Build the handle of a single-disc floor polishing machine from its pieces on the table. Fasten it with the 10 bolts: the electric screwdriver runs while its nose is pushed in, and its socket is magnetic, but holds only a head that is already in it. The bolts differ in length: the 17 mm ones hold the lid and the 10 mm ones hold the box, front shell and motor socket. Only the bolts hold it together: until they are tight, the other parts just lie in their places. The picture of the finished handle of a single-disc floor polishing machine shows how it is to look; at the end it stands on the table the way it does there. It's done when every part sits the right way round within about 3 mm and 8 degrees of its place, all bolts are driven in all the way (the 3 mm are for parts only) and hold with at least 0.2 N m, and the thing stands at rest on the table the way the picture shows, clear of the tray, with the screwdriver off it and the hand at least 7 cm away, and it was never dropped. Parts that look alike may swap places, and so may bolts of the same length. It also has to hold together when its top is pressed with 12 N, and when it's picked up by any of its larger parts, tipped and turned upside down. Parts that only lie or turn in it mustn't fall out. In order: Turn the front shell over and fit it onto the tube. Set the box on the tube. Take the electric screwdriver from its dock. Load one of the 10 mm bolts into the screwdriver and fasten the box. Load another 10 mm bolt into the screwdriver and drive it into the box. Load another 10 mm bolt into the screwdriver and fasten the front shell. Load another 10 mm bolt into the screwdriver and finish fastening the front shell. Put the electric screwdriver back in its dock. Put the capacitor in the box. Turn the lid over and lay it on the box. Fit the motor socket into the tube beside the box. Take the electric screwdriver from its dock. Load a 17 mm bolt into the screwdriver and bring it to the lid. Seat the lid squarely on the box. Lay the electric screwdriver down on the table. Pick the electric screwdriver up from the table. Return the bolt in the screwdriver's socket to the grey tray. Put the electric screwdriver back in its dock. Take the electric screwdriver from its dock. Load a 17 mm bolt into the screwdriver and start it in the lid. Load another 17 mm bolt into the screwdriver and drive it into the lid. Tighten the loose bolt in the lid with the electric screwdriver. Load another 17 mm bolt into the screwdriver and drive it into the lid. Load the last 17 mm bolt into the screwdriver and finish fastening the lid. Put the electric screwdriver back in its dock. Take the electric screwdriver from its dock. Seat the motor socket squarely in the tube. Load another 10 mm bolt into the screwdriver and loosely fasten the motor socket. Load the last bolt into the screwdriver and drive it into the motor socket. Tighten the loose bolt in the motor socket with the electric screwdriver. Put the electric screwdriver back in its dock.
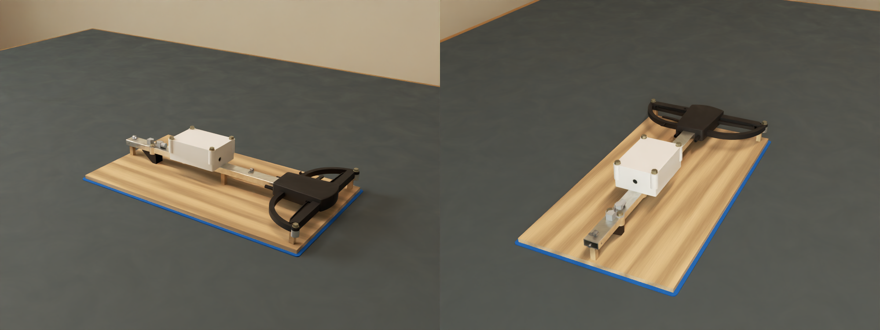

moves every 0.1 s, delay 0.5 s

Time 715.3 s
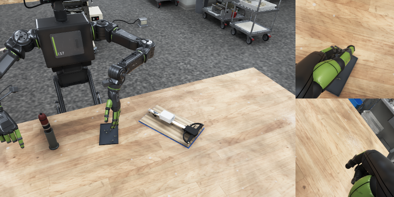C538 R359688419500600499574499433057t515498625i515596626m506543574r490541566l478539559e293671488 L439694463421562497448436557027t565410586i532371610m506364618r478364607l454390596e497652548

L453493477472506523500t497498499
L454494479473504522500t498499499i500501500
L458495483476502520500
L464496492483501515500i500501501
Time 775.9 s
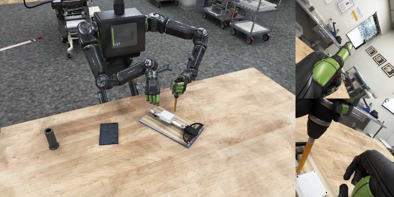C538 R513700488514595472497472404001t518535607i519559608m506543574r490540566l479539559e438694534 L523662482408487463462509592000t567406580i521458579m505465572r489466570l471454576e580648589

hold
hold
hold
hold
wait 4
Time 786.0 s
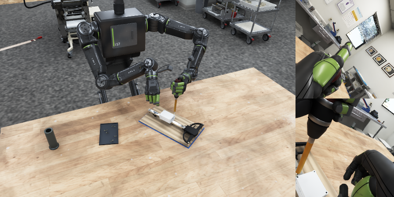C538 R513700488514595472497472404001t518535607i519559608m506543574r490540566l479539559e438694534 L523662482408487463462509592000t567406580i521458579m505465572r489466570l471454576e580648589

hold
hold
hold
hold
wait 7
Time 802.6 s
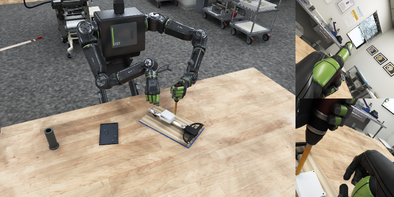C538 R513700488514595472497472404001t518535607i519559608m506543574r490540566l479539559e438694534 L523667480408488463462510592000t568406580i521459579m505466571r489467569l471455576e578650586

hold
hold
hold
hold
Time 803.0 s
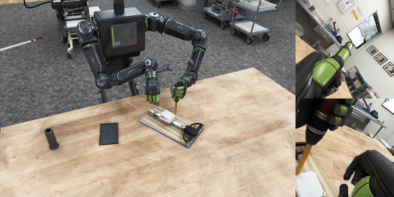C538 R513700488514595472497472404001t518535607i519559608m506543574r490540566l479539559e438694534 L523667480408488463462510592000t568406580i521459579m505466571r489467569l471455576e578650586

hold
L500503501
hold
L500503502m500499495r500500496
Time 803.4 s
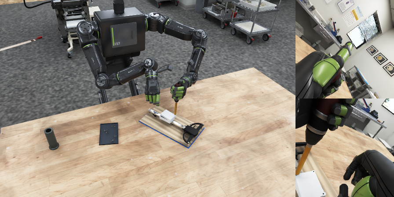C538 R513700488514595472497472404001t518535607i519559608m506543574r490540566l479539559e438694534 L523667480408488463462510592000t568406580i521459579m505466571r489467569l471455576e578650586

L500503503
L499503503
L498504502
L497504501
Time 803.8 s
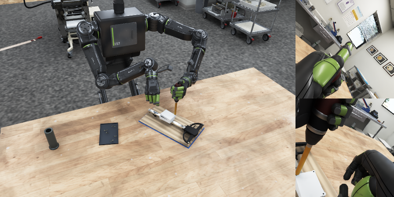C538 R513700488514595472497472404001t518535607i519559608m506543574r490540566l479539559e438694534 L523667480408488463462510592000t568406580i521459579m505466571r489467569l471455576e578650586

L497503500
L497503500
L497503499
L498503499
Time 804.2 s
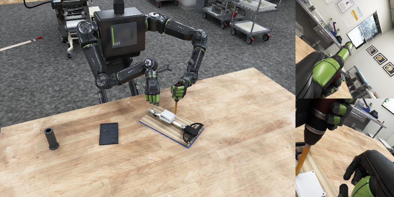C538 R513700488514595472497472404001t518535607i519559608m506543574r490540566l479539559e438694534 L523667481408488463462510592000t568406580i521459578m505466571r489468568l471455576e578650587

L499503499
L500503499
L501503500
L501503501
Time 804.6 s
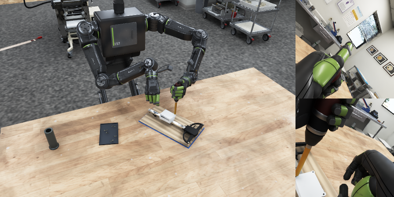C538 R513700488514595472497472404001t518535607i519559608m506543574r490540566l479539559e438694534 L523667480408489463462510592000t568406580i521459579m505466570r489468568l471456576e578650586

L501503502
L500503503
L498504503l500501498
hold
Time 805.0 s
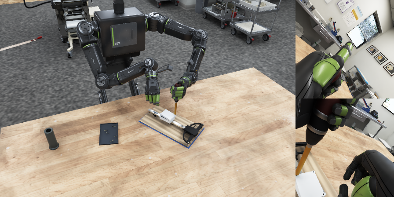C538 R513700488514595472497472404001t518535607i519559608m506543574r490540566l479539559e438694534 L523667480408489463462510592000t568406580i521459579m505466570r489468568l471456576e577650586

hold
Lr499499496
L498504500m500499495
hold
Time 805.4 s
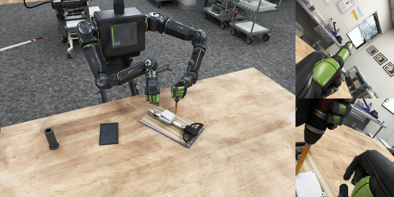C538 R513700488514595472497472404001t518535607i519559608m506543574r490540566l479539559e438694534 L523667480408488463462510592000t568406580i521459579m505466570r489468568l471456576e578650586

L499504501
Li501500496
hold
hold
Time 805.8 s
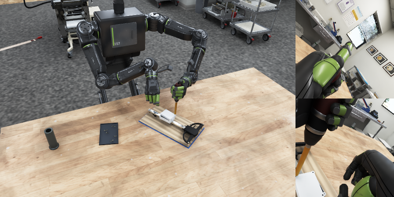C538 R513700488514595472497472404001t518535607i519559608m506543574r490540566l479539559e438694534 L523667480408488463462510592000t568406580i521459579m505466570r489468568l471456576e578650586

hold
hold
hold
hold
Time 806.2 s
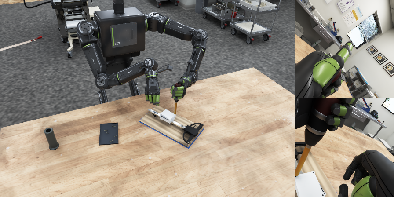C538 R513700488514595472497472404001t518535607i519559608m506543574r490540566l479539559e438694534 L523667480408488463462510592000t568406580i522459578m505466570r489468568l471456576e578650586

hold
hold
hold
hold
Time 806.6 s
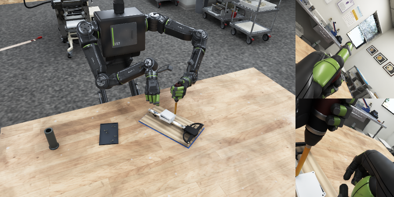C538 R513700488514595472497472404001t518535607i519559608m506543574r490540566l479539559e438694534 L523667480408488463462510592000t568406580i522459578m505466570r489468568l471456576e578650586

hold
hold
hold
Lr500499496
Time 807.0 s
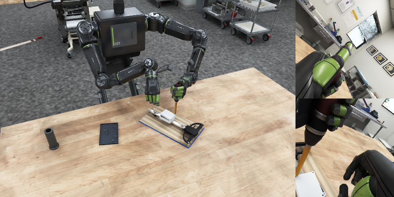C538 R513700488514595472497472404001t518535607i519559608m506543574r490540566l479539559e438694534 L523667480408488463462510592000t568406580i522459578m505466570r489468568l471456576e578650586

hold
hold
hold
hold
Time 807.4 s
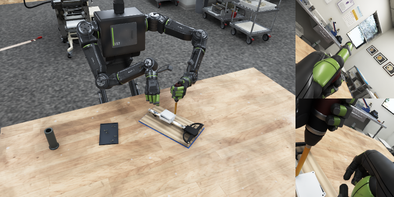C538 R513700488514595472497472404001t518535607i519559608m506543574r490540566l479539559e438694534 L523667480408488463462510592000t568406580i522459578m505467570r489468568l471456576e578650586

hold
hold
hold
hold
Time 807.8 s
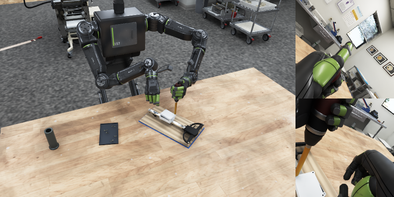C538 R513700488514595472497472404001t518535607i519559608m506543574r490540566l479539559e438694534 L523667480408488463462510592000t568406580i522459578m505467570r489468568l471456576e578650586

hold
hold
hold
hold
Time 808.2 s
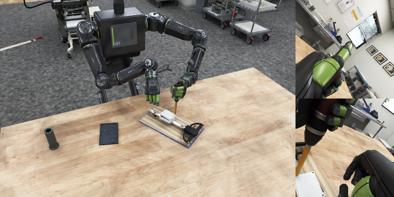C538 R513700488514595472497472404001t518535607i519559608m506543574r490540566l479539559e438694534 L523667480408488463462510592000t568406580i522459578m505467570r489468567l471456575e578650586

hold
hold
hold
hold
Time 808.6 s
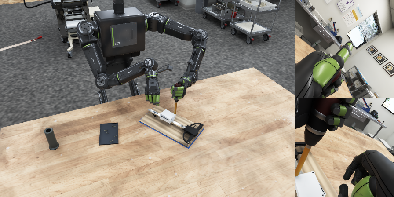C538 R513700488514595472497472404001t518535607i519559608m506543574r490540566l479539559e438694534 L523667480408488463462510592000t568406580i522459578m505467570r489468567l471456575e578650586

hold
hold
hold
hold
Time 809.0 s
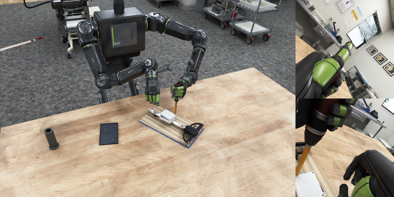C538 R513700488514595472497472404001t518535607i519559608m506543574r490540566l479539559e438694534 L523667480408488463462510592000t568406580i522459578m505467570r489468567l471456575e578650586

hold
hold
L499503500
L500503500
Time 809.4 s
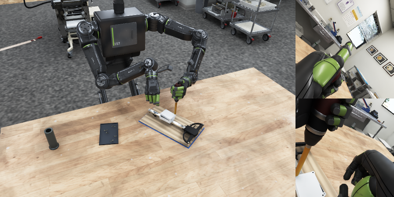C538 R513700488514595472497472404001t518535607i519559608m506543574r490540566l479539559e438694534 L523667480408488463462510592000t568406580i522459578m505467570r489468567l471456575e578650586

hold
L500504501
L500504502m500499495
L500504503
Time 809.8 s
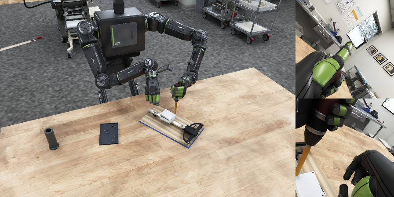C538 R513700488514595472497472404001t518535607i519559608m506543574r490540566l479539559e438694534 L523667480408488463462510592000t568406580i522459578m505467570r489468567l471456575e578650586

L498504503
Lr500499496
L497499500
L496500500
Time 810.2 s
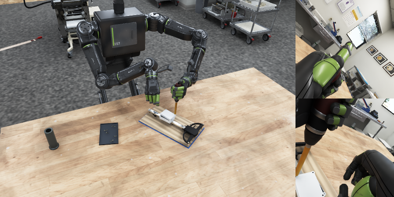C538 R513700488514595472497472404001t518535607i519559608m506543574r490540566l479539559e438694534 L523667480408488463462510592000t568406580i522459578m505467570r489468567l471456576e578650586

L496500499r500499496
L497500498
L498499498
L499500499m500499495l500500498
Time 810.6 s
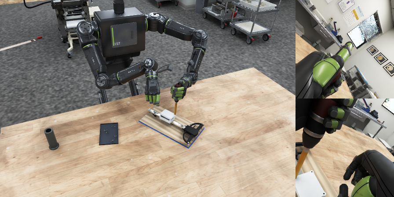C538 R513700488514595472497472404001t518535607i519559608m506543574r490540566l479539559e438694534 L523668481408488463462509592000t568406580i522459578m505467570r489469567l471456575e578650587

L500500500
L501500500
L501500501
hold
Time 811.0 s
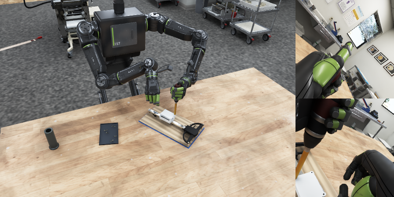C538 R513700488514595472497472404001t518535607i519559608m506543574r490540566l479539559e438694534 L523668480408489463462509592000t568406580i522459578m505467570r489469567l471457575e578650586

L499500502
L498500502
L497500502
hold
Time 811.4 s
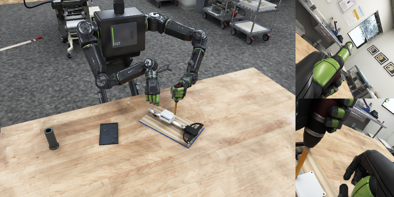C538 R513700488514595472497472404001t518535607i519559608m506543574r490540566l479539559e437694534 L524668480408488463462508592000t568406580i522459578m505467569r489469567l472457575e578650586

L498500500
hold
hold
hold
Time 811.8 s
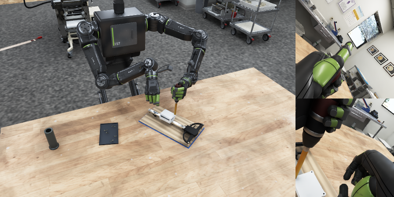C538 R513700488514595472497472404001t518535607i519559608m506543574r490540566l479539559e438694534 L523668480408488463462509592000t568406580i522459578m505467569r489469567l472457575e578650587

hold
hold
hold
hold
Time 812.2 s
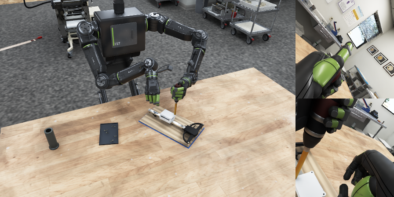C538 R513700488514595472497472404001t518535607i519559608m506543574r490540566l479539559e438694534 L523668480408488463462509592000t568406580i522459578m505467569r489469567l472457575e578651586

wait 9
L499496501
L499483501
L499474501e503487502
L499478501i500500496
hold
hold
hold
hold
